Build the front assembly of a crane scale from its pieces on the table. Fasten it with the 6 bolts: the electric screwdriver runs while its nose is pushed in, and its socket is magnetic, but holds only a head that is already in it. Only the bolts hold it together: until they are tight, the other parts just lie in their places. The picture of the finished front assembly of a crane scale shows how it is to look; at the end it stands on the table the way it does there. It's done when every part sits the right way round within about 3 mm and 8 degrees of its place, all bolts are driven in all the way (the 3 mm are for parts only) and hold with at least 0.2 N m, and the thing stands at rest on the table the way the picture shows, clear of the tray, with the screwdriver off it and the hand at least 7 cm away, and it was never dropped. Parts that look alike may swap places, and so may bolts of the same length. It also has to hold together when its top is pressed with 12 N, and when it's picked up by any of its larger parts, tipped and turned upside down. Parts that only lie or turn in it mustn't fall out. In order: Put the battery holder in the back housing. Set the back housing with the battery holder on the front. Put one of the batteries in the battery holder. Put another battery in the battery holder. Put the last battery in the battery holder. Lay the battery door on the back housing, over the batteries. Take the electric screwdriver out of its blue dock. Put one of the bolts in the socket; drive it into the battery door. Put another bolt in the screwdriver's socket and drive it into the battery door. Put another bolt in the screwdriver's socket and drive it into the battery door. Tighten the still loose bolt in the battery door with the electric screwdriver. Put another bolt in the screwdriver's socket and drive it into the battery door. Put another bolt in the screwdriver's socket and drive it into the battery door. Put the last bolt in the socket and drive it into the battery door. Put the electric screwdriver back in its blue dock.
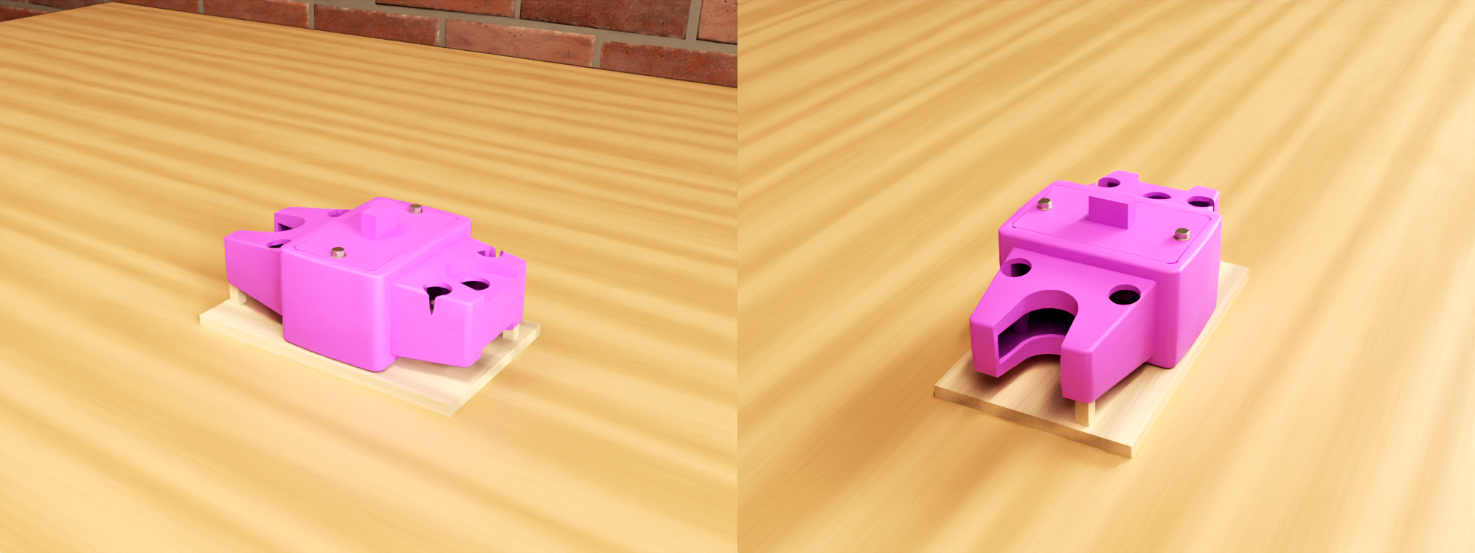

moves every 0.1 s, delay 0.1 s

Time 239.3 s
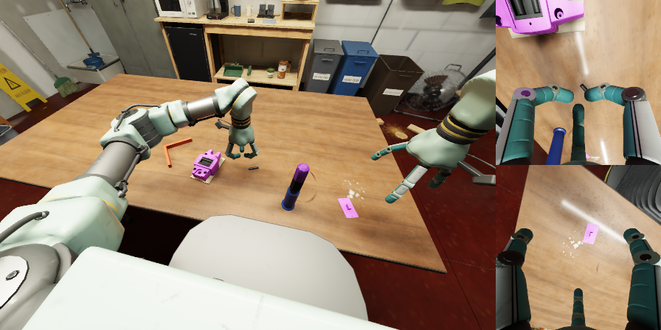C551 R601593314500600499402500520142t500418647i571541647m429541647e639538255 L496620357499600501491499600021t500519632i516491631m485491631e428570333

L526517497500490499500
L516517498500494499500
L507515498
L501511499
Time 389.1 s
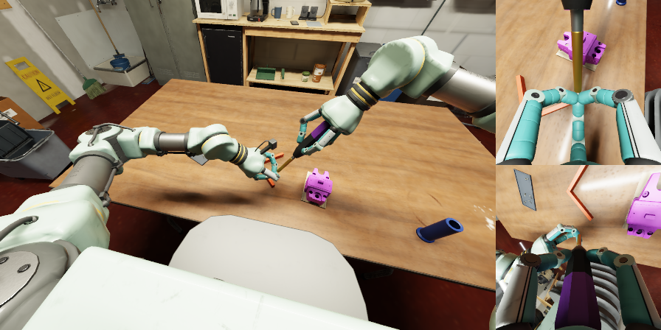C551 R542581333450586498556531423026t500480644i517512644m481512644e621541286 L524612331574567506540463416000t500507632i506495632m494496633e411574325

Rt498514493
Rt498514493
Rt498514493
Rt498514493
Rt498514493
Rt498514493
Rt498514493
Rt498514493
Rt498514493
Rt498514493
Rt498514493
Rt498514493
Rt498514493
Rt498514493
Rt498514493
Rt498514493
Rt498514493
Rt498514493
Rt498514493
Rt498514493
Rt498514493
Rt498514493
Rt498514493
Rt498514493
Rt498514493
Rt498514493
Rt498514493
Rt498514493
Rt498514493
Rt498514493
Rt498514493
Rt498514493
Rt498514493
Rt498514493
Rt498515493
Rt498515493
Rt498515493
Rt498515493
Rt498515492
Rt498515492
Rt498515492
Rt498515493
Rt498514493m534484476
Rt498515493
Rt498515493
Rt498515492m534484475
Rt498515492
Rt498515492
Rt498515493m534484476
Rt498515493
Rt498515493
Rt498515492
Rt498515492m534484475
Rt498515492
Rt498515493
Rt498515493m534484476
Rt498515493
Rt498515492
Rt498515492
Rt498515492
Rt498515492
Rt498515493
Rt498515493
Rt498515493
Rt498515492
Rt498515492
Rt498515492
Rt498515492
Rt498515493
Rt498515493
Rt498515493
Rt498515492
Rt498515492
Rt498515492
Rt498515493i471490482
Rt498515493
Rt498515493
Rt498515492
Rt498515492m534483475
Rt498515492
Rt498515492
Rt498515493m533484476
Rt498515492
Rt498515493
Rt498515492m534483475
Rt498515492
Rt498515493m534483476
Rt498515492m533484476
Rt498515492
Rt498515492m534483475
Rt498515492
Rt498515492
Rt498515492m533484476
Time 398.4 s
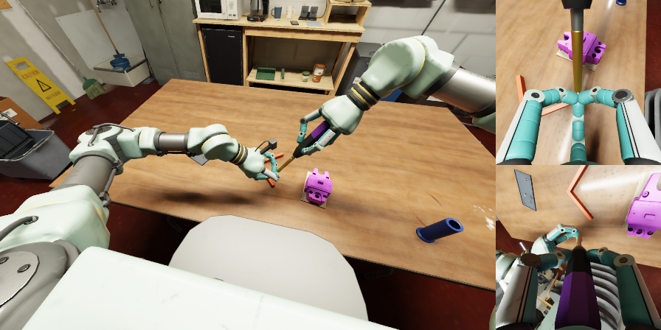C551 R542581333450586498556531423026t500480644i517512644m481512644e621541286 L524612331574567506540463416000t500507632i506495632m494496633e411574325

Rt498515492
Rt498515492
Rt498515492m534483475
Rt498515492
Rt498515493
Rt498515492m533483476
Rt498515492
Rt498515492
Rt498515492m534483475
Rt498515492
Rt498515493
Rt498515492m533484476
Rt498515492
Rt498515492m534483476
Rt498515492m534483475
Rt498515492 Lt500498499i497503498m503502498
Rt498515492m533484476 Lt500499500i499501499m501501499
Rt498515492 Lt500503500i503499500m497498500
Rt498515492
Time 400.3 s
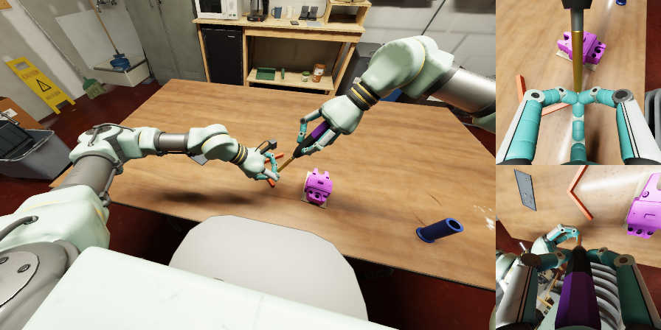C551 R542581333450586498556531423026t500480644i517512644m481512644e621541286 L524612331574567506540463416000t500508632i507496632m494496633e411574325

Rt498515492m534483475 Lt500503500
Rt498515492
Rt498515493m534483476 Lt500504500i503498500m497498500
Rt498515492 Li503498500m496498500
Rt498515492 Lt500503500
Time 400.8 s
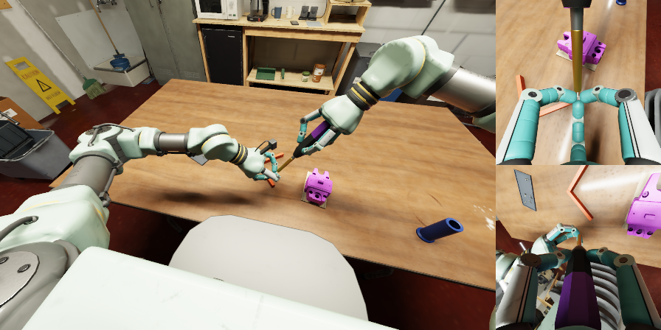C551 R542580333450586498556531423026t500480644i517512644m481512644e621541285 L524612331574567506540463416006t500511632i510494632m491494633e411574325

Rt498515492 Lm498499500
Rt498515492 Lt500501500i501500500
R500497499t498515492 L497500499
Rt498515492 L495501499
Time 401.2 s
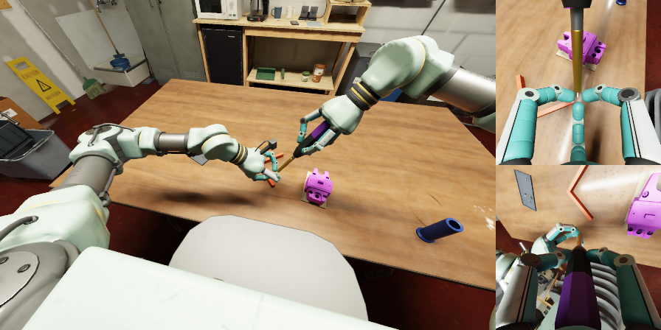C551 R542580333450586498556531423026t500480644i517512644m481512644e621541285 L524612331574567506540463416013t500514632i512493632m487493633e411574325

R501495499t498515492 L491501499
R502493499t498515492 L490501499498499500500
R504492499t498515492 L494500500493495501500
R506493500500500498500t498515492 L501498502487490501500
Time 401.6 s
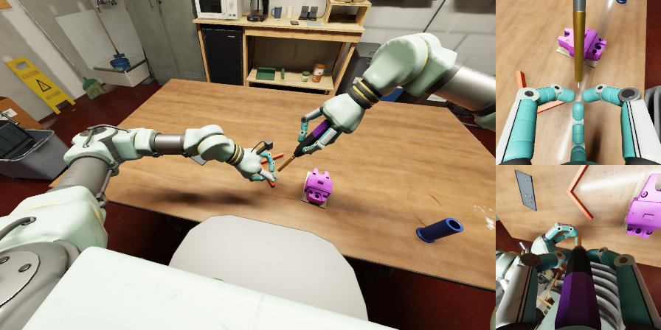C551 R543579333450586498556531423026t500480644i517512644m481512644e621540285 L521613331574567505542461418013t500515632i512493632m487493633e408575324

R513494501500501496500t498515492 L510496504481485502500
R519495503500502493500t498515492 L517494505476482503500
R528496504500503489500t498515492 L521494506473479503500
R533498505500503485500t498515492 L523494507473477504500
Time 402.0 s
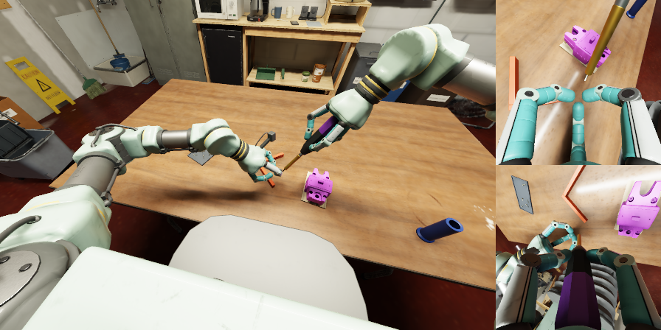C551 R548578335455589498557527423026t500480644i517512644m481512644e622537284 L525612333571570502556444439013t500515632i512493632m487493633e412575326

R537498506500504483500t498515492 L523496508472476504500
R538499506500504482500t498515492m534483475 L524497508472476505500
R538499505500504482500t498515492 L523498509472476505500
R535500504500504482500t498515492 L523498508473476506500
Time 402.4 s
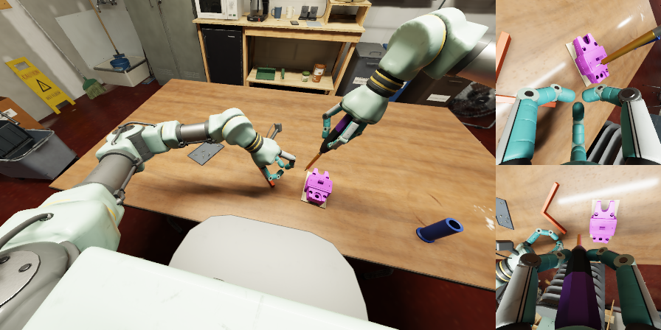C551 R562579337474597500558515420026t500480644i517512644m481512644e622530282 L534612336567574496572433482013t500515632i513493632m487493633e424577330

R530502503500503484500t498515492 L522498508474475506500
R525505502500503486500t498515492 L522499507474474507500
R517508501501502490500t498515492 L523500508474474507500
R510511501501502493500t498515492 L525500508475474508500
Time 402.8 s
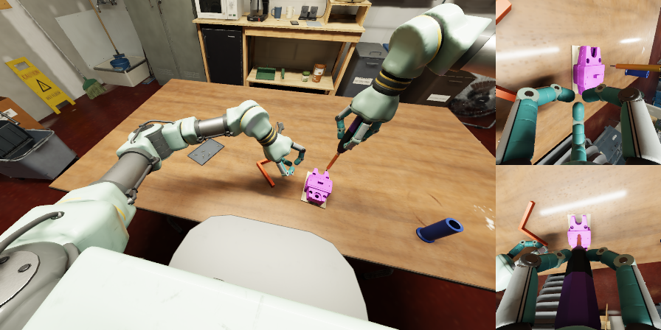C551 R574581339494600501556504417026t500480644i517512644m481512644e620525282 L542612340563577491576441529013t500515632i513493632m487493633e435578332

R504511501501501496500t498515492 L526502506479478507500
R501510500t498515492 L525505503484483506500
R499507499500500499500t498515492 L520506500491490503500
R498504498t498515492 L514505498496495501500
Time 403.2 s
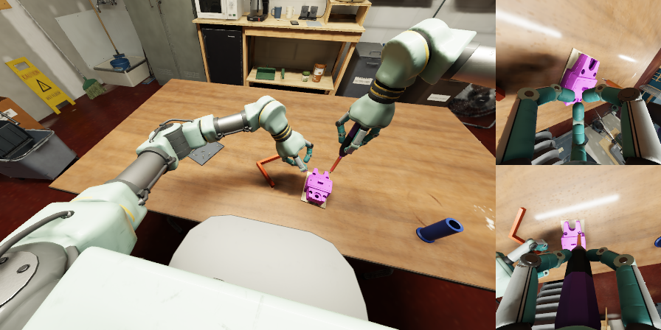C551 R572587339498600502556502417026t500480644i517512644m481512644e616527282 L548615342559579487568459561013t500515632i513493632m487493633e444579332

R498501498t498515492 L507503497
Rt498515492
Rt498515492
Rt498515492 L499498499
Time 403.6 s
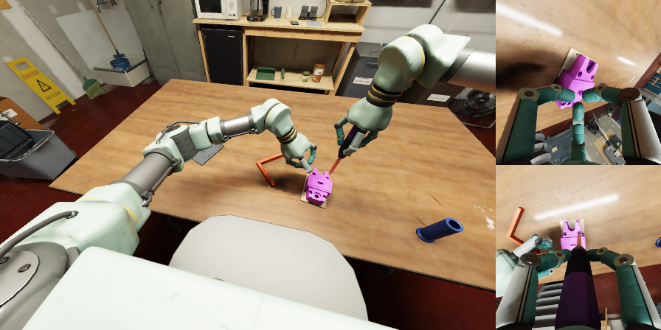C551 R572588339499600501556502417026t500480644i517512644m481512644e616528282 L551616341559579487566461564013t500515632i513493632m487493633e448581332

Rt498515492
Rt498515492
Rt498515492
Rt498515492
Rt498515492 Lt500500501m500500499
Rt498515492 Lt500496503i501499495m498499497
Rt498515492 Lt500492510i499500486m498499490
Rt498515492 Lt500491513i503498480m498499480
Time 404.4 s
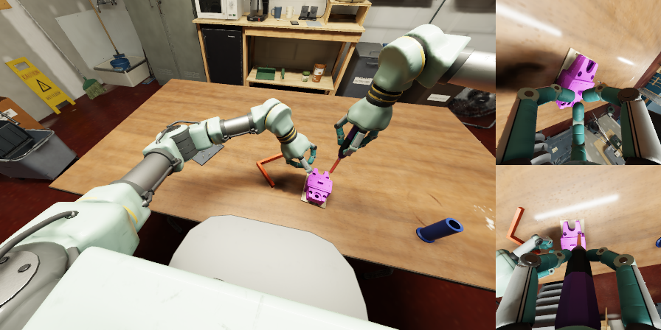C551 R572588339499600502556502417026t500480644i517512644m481512644e616528282 L551616341559579487566461564013t500514633i512493631m487493631e448581332

Rt498515492 Lt500489509i504498485m497499483
Rt498515492 Lt500492504i503499488
Rt498515492 Li503498494m497498497
Rt498515492 Lt500497501i502499497m499499496
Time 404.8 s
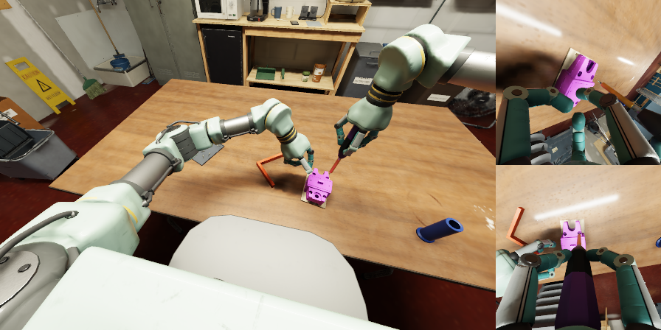C551 R572588339499600502556502417026t500480644i517512644m481512644e616528282 L551616341559579487566460564008t500503646i515492611m485492612e448581332

Rt498515492
Rt498515492
Rt498515492
Rt498515492
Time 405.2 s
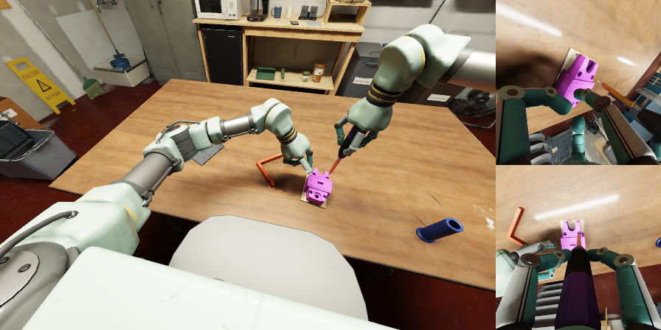C551 R572588339499600502556502417026t500480644i517512644m481512644e616528282 L551616341559579487566461564009t500500647i517491608m484491609e448581332

Rt498515492
Rt498515492
Rt498515492
Rt498515492
Rt498515492
Rt498515492
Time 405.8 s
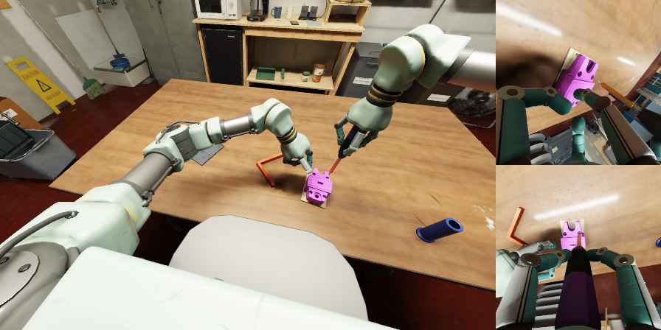C551 R572588339499600502556502417026t500480644i517512644m481512644e616528282 L551616341559579487566461564009t500500647i517491608m484491608e448581332

Rt498515492
Rt498515492
Rt498515492
Rt498515492
Rt498515492
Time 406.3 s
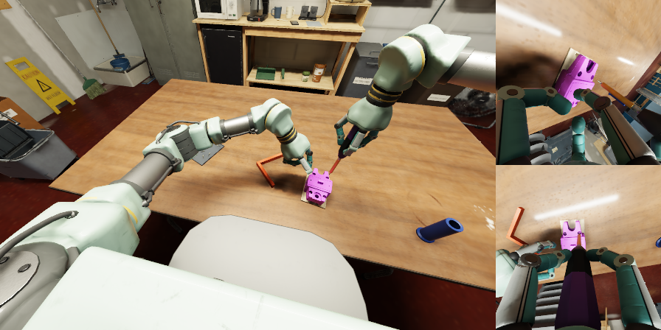C551 R572588339499600502556502417026t500480644i517512644m481512644e616528282 L551616341559579487566461564009t500500647i517491608m484491608e448581332

Rt498515492
Rt498515492
Rt498515492
Rt498515492
Rt498515492
Rt498515492
Rt498515492
Rt498515492
Rt498516492
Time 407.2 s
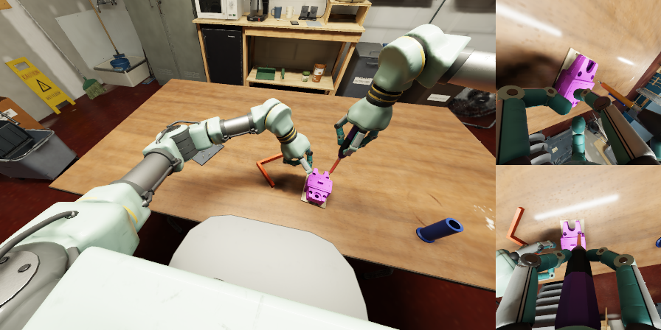C551 R572588339499600502556502417026t500480644i517512644m481512644e616528282 L551616341559579487566461564009t500500647i517491608m484491608e448581332

Rt498516492
Rt498515492
Rt498515492
Rt498515492
Rt498516492
Rt498516492
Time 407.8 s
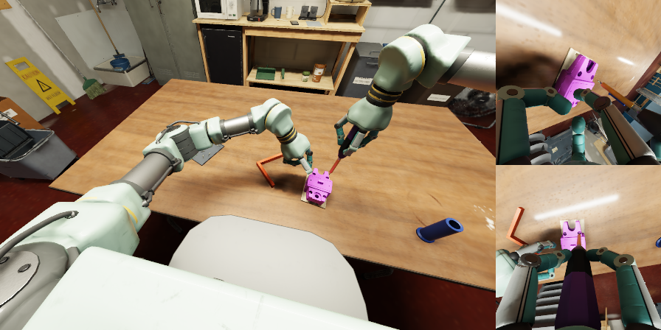C551 R572588339499600502556502417026t500480644i517512644m481512644e616528282 L551616341559579487566461564009t500500647i517491608m484491608e448581332

Rt498516492
Rt498515492
Rt498515492
Rt498516492
Rt498516492
Rt498516492
Rt498516492
Rt498516492
Rt498516492
Rt498516492
Rt498516492
Rt498516492
Rt498516492
Rt498516492
Rt498516492
Rt498516492
Rt498516492
Rt498516492
Rt498516492
Rt498516492m533483476
Rt498516492
Rt498516492i472490482
Rt498516492m534483475
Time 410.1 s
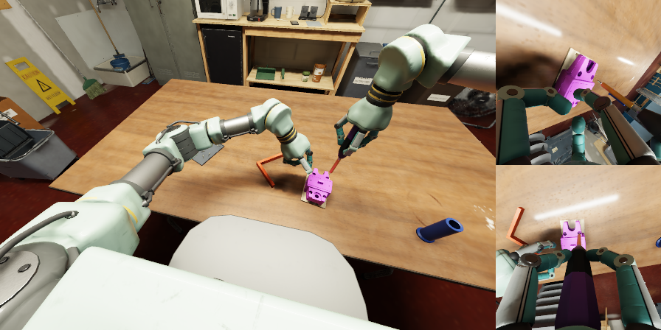C551 R572588339499600502556502417026t500480644i517512644m481512644e616528282 L551616341559579487566461564009t500500647i517491608m484491608e448581332

Rt498516492
Rt498516492
Rt498516492
Rt498516492
Rt498516492
Rt498516492
Rt498516492
Rt498516492
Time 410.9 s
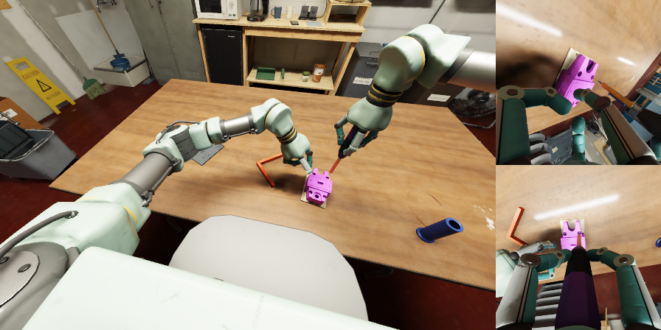C551 R572588339499600502556502417026t500480644i517512644m481512644e616528282 L551616341559579487566461564009t500500647i517491608m484491608e448581332

Rt498516492
Rt498516492
Rt498516492
Rt498516492
Rt498516492
Rt498516492
Rt498516492
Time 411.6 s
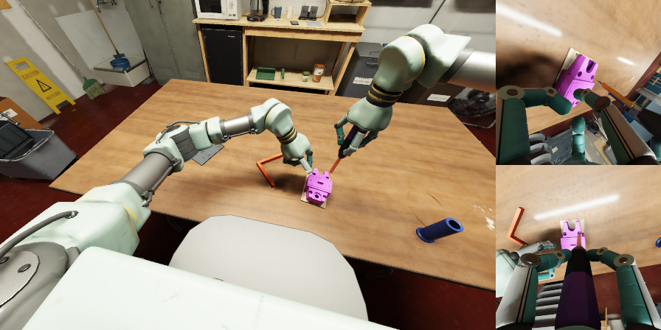C551 R572588339499600502556502417026t500480644i517512644m481512644e616528282 L551616341559579487566461564009t500500647i517491608m484491608e448581332

Rt498516492
Rt498516492
Rt498516492
Rt498516492
Rt498516492
Rt498516492
Rt498516492
Rt498516492
Rt498516492
Rt498516492
Rt498516492
Rt498516492
Rt498516492
Rt498516492
Rt498516492
Rt498516492
Rt498516492
Rt498516492
Rt498516492
Rt498516492
Rt498516492
Rt498516492
Rt498516492
Rt498516492
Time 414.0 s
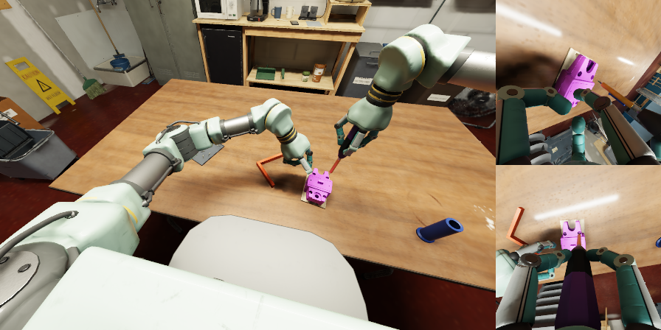C551 R572588339499600502556502417026t500480644i517512644m481512644e616528282 L551616341559579487566461564009t500500647i517491608m484491608e448581332

Rt498516492
Rt498516492
Rt498516492
Rt498516492
Rt498516492
Rt498516492
Rt498516492
Rt498516492
Rt498516492
Rt498516492
Rt498516492
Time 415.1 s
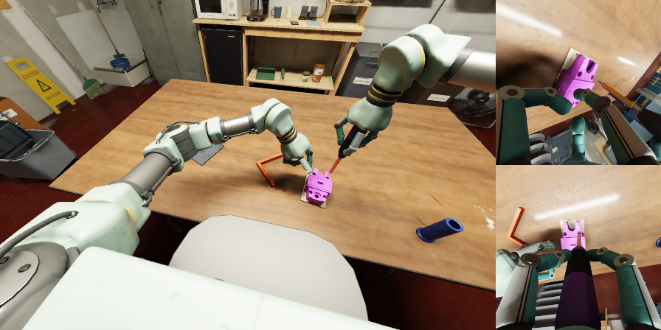C551 R572588339499600502556502417026t500480644i517512644m481512644e616528282 L551616341559579487566461564009t500500647i517491608m484491608e448581332

Rt498516492
Rt498516492
Rt498516492
Rt498516492
Rt498516492
Rt498516492
Rt498516492
Rt498516492
Rt498516492
Rt498516492
Rt498516492
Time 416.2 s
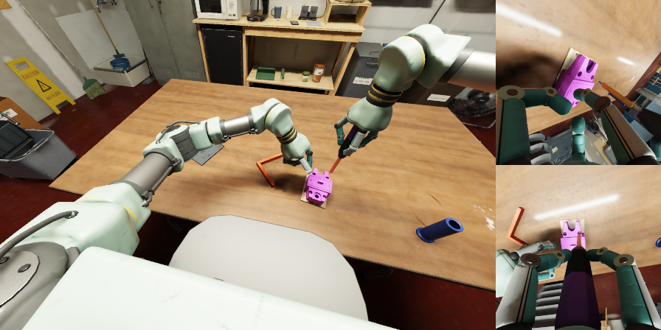C551 R572588339499600502556502417026t500480644i517512644m481512644e616528282 L551616341559579487566461564009t500500647i517491608m484491608e448581332

Rt498516492
Rt498516492
Rt498516492
Rt498516492
Rt498516492
Rt498516492
Rt498516491
Rt498516492
Rt498516492
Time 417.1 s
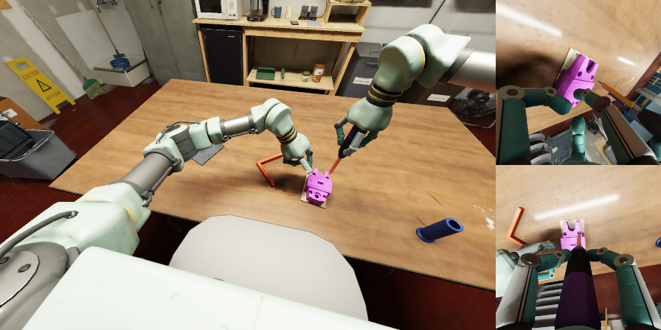C551 R572588339499600502556502417026t500480644i517512644m481512644e616528282 L551616341559579487566461564009t500500647i517491608m484491608e448581332

Rt498516492
Rt498516492
Rt498516492
Rt498516492
Rt498516492
Rt498516492
Rt498516492
Rt498516492
Rt498516492
Rt498516492
Rt498516492
Rt498516492
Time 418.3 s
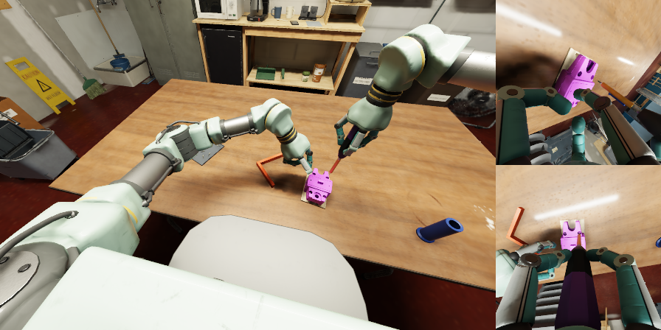C551 R572588339499600502556502417026t500480644i517512644m481512644e616528282 L551616341559579487566461564009t500500647i517491608m484491608e448581332

Rt498516492
Rt498516492
Rt498516492
Rt498516492
Rt498516492
Rt498516492
Rt498516492
Rt498516492
Rt498516492
Rt498516492
Rt498516492
Rt498516492
Rt498516492
Rt498516492
Rt498516492
Rt498516492
Rt498516492
Rt498516492
Rt498516492
Rt498516492
Rt498516492
Rt498516492
Rt498516492
Rt498516492
Rt498516492
Rt498516492
Rt498516492
Rt498516492
Rt498516492
Rt498516492
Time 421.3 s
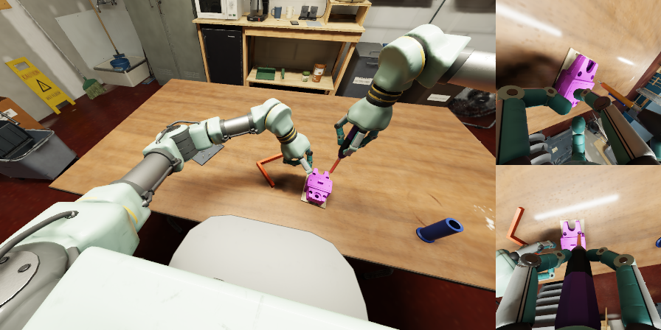C551 R572588339499600502556502417026t500480644i517512644m481512644e616528282 L551616341559579487566461564009t500500647i517491608m484491608e448581332

Rt498516492
Rt498516492
Rt498516492
Rt498516492
R499499499t498516492
R499501499t498516492
R499503498t498516492
R499504498t498516491
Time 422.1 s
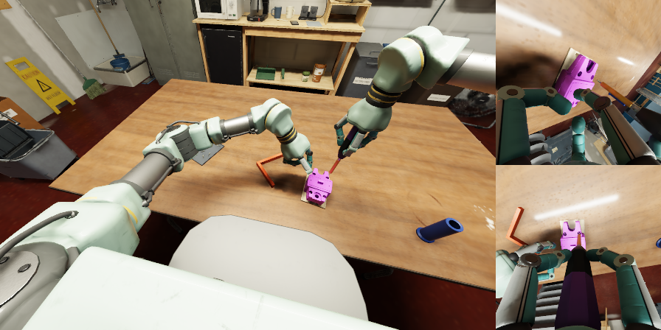C551 R572589339499600502556502417026t500480644i517512644m481512644e617528282 L551616341559579487566461564009t500500647i517491608m484491608e448581332

R498504498t498516491
R498504498t498516492
R498504497t498516492
R499504498t498516492
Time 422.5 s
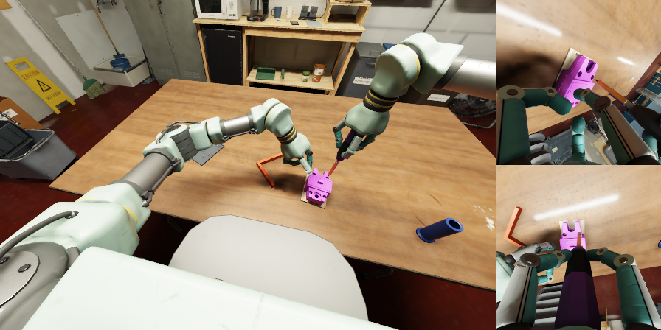C551 R572591339499600502556502417026t500480644i517512644m481512644e617530283 L551616341559579487566461564009t500500647i517491608m484491608e448581332

R499504498t498516492
R499503499t498516492
R499503498t498516492
R499502499t498516492
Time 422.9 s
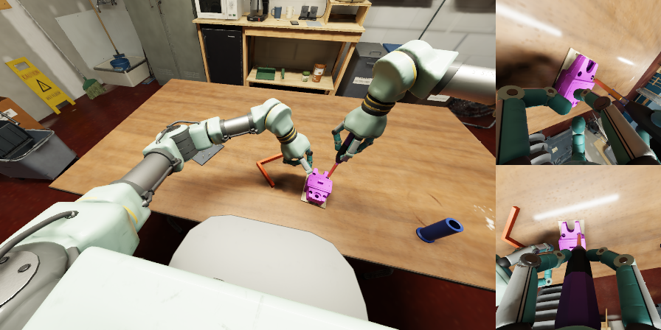C551 R572594339499600502556502417026t500480644i517512644m481512644e617531283 L551616341559579487566461564009t500500647i517491608m484491608e448581332

R499502498t498516492
R499502499t498516492
R499503498t498516491
R498503499t498516492
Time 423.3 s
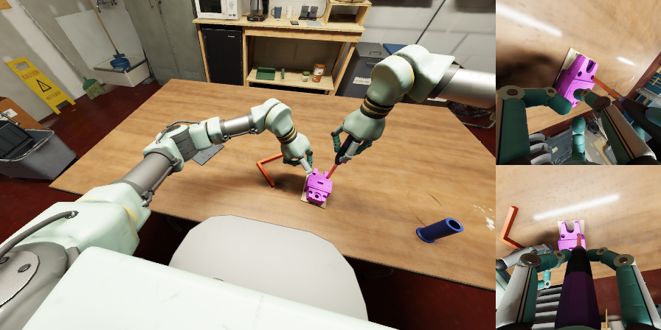C551 R572595338499600502556502417026t500480644i517512644m481512644e618532283 L551616341559579487566461564009t500500647i517491608m484491608e448581332

R499497499t498516491m533484476
Rt498516492i472490483
R499497499t498516492m534483476
Rt498516491m534483475
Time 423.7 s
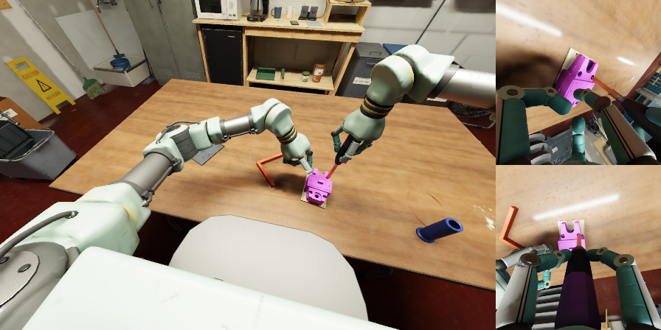C551 R572595339499600501556502417026t500480644i517512644m481512644e618532283 L551616341559579487566461564009t500500647i517491608m484491608e448581332

Rt498516492m534483476
Rt498516492
Rt498516492
Rt498516491m534483475
Rt498516491
Rt498516492
Rt498516492
Rt498516492
Rt498516492
Rt498516492
Rt498516492
Rt498516492
Rt498516492
Rt498516492
Rt498516492
Rt498516492
Rt498516492
Rt498516492
Rt498516492
Rt498516492
Rt498516492
Rt498516492
Rt498516492
Rt498516492
Rt498516492
Rt498516492
Rt498516492
Rt498516492
Rt498516492
Rt498516492
Rt498516492
Rt498516492
Rt498516492
Rt498516492
Rt498516492
Rt498516492
Rt498516492
Rt498516492
Rt498516492
Rt498516492
Rt498516492
Rt498516492
Rt498516492
Rt498516492
Rt498516492
Rt498516492
Rt498516492
Rt498516492
Rt498516492
Rt498516492
Rt498516492
R498498500t498516492
Rt498516492
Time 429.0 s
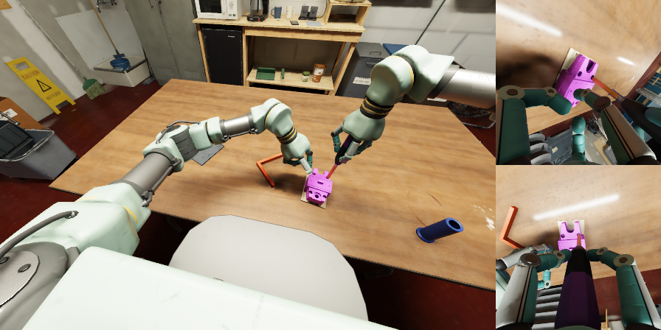C551 R572595338499600501556502417026t500480644i517512644m481512644e618532283 L551616341559579487566461564009t500500647i517491608m484491608e448581332

Rt498516492m533483476
R499499500t498516492
Rt498516492m534483475
R499498500t498516492
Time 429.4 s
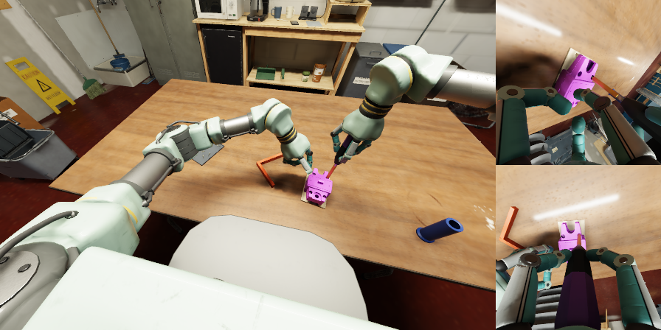C551 R572596339499600501556502417026t500480644i517512644m481512644e617532283 L551616341559579487566461564009t500500647i517491608m484491608e448581332

Rt498516491
R498498500t498516492
R498498499t498516492
R499499498t498516492
Rt498516492
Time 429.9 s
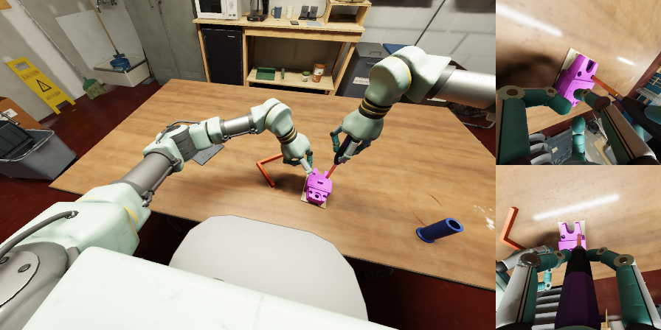C551 R572596339499600501556502417026t500480644i517512644m481512644e617533283 L551616341559579487566461564009t500500647i517491608m484491608e448581332

Rt498516492
R499498499t498516491
Rt498516491
Rt498516492
Rt498516492
Rt498516492
Rt498516492
Rt498516492
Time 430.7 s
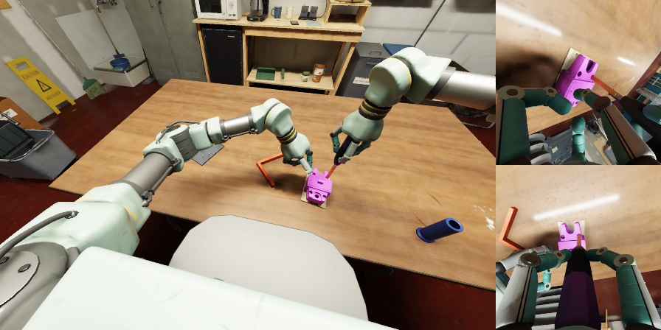C551 R572596339499600502556502417026t500480644i517512644m481512644e617533283 L551616341559579487566461564009t500500647i517491608m484491608e448581332

Rt498516492
Rt498516492
Rt498516492
Rt498516492
Rt498516491
Rt498516491
Rt498516492
Rt498516492
Rt498516492
Rt498516492
Rt498516492
Rt498516492
Rt498516492
Rt498516492
Rt498516492
Rt498516492
Rt498516492
Rt498516492
Rt498516492
Rt498516492
Rt498516492
Rt498516492
Rt498516492
Rt498516492
Rt498516492
Rt498516492
Rt498516492
Rt498516492
Rt498516492
Rt498516492
Rt498516492
Rt498516492
R499498499t498516492
R499499499t498516492
Rt498516492
R500499499t498516492
R500499499t498516492
R500500500t498516492i473490483
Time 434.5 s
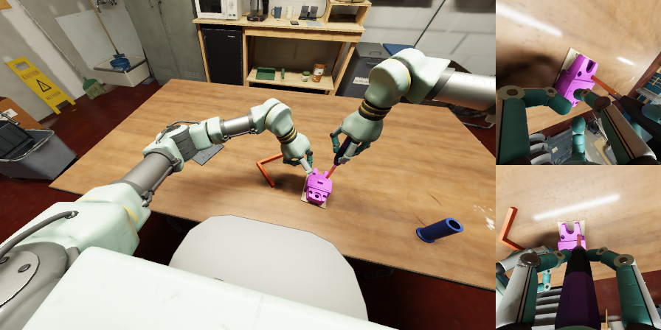C551 R572597339499600501556502417026t500480644i517512644m481512644e617533283 L551616341559579487566461564009t500500647i517491608m484491608e448581332

Rt498516491
R499499500t498516491
Rt498516492
Rt498516492m533483476
R499499499t498516492
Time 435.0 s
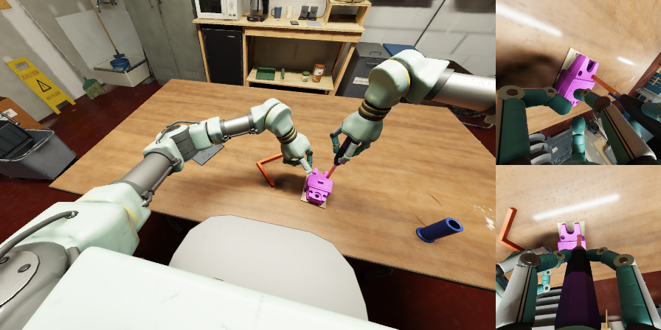C551 R572597339499600501556502417026t500480644i517512644m481512644e617533283 L551616341560579487566460564009t500500647i517491608m484491608e448581332

R498499498t498516492
Rt498516492m533482475
Rt498516492m534482475
R499498499t498516492m534482474
Rt498516492m534482475
Rt498516492
Rt498516492
Rt498516492
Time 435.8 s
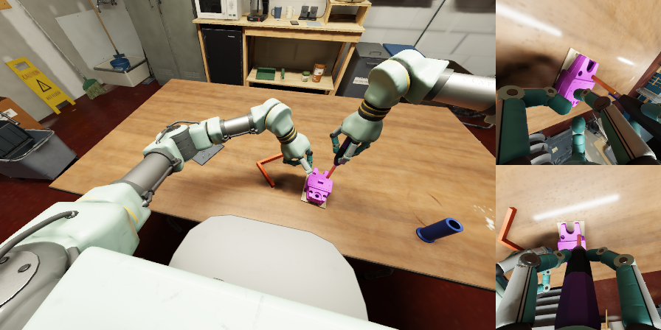C551 R572597339499600502556502417026t500480644i517511644m481512644e617533283 L551616341559579487566461564009t500500647i517491608m484491608e448581332

Rt498516492
Rt498516492
Rt498516492
Rt498516492
Rt498516492
Rt498516492
Rt498516492
Rt498516492
Rt498516492m533482475
Rt498516492
Rt498516492
Rt498516492m534482475
Rt498516492
Rt498516492
Rt498516492
Rt498516492
Rt498516492
Rt498516492
Rt498516492
Rt498516492
Rt498516492
Rt498516492
Rt498516492
Rt498516492
Rt498516492
Rt498516492
Rt498516492
Rt498516492
Rt498516492
Rt498516492
Rt498516492
Rt498516492
Rt498516492
Rt498516492
Rt498516492
R498499498t498516492
Rt498516492
R497498498t498516492
Rt498516492
Rt498516492
